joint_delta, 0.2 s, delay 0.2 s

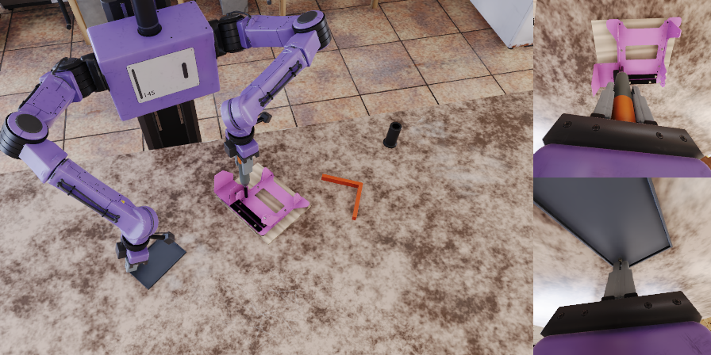R joints 113 32 42 89 73 84 -66, 547 -278 781, 1 -34 -94, 100 2 0, 2. L joints 119 36 71 106 81 100 132, 467 108 944, 2 0 -100, 99 14 2, 30. Torso joints 656. Base. Camera 1162 -136 1932, -52 24 -82, 41 91 0

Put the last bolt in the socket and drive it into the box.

R499500500500500499500498 L505497502494504511515470 B500500500
